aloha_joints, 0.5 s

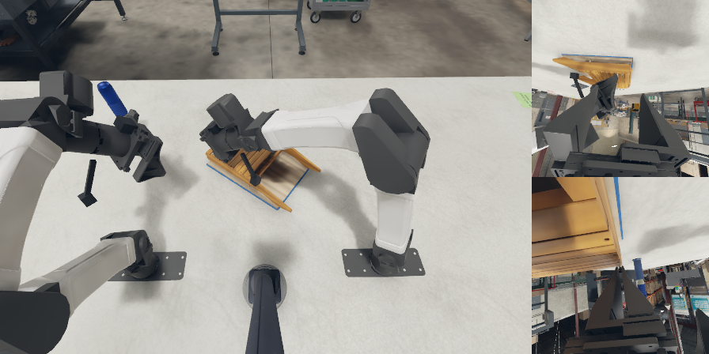R joints 56 22 100 8 91 -1, 349 130 840, 43 63 -64, -84 55 -2, 6. L joints -5 -37 121 68 59 -47, 247 256 940, 45 -48 -75, 75 66 3, 70. Camera -90 -1 1392, 55 -1 -84, -2 -100 0
[-0.093, -0.649, 2.106, 1.194, 1.024, -0.820, 0.93, 0.984, 0.385, 1.743, 0.142, 1.581, -0.023, 0.08]

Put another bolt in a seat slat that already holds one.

[-0.093, -0.649, 2.106, 1.194, 1.024, -0.820, 0.93, 0.984, 0.389, 1.742, 0.142, 1.581, -0.014, 0.00]
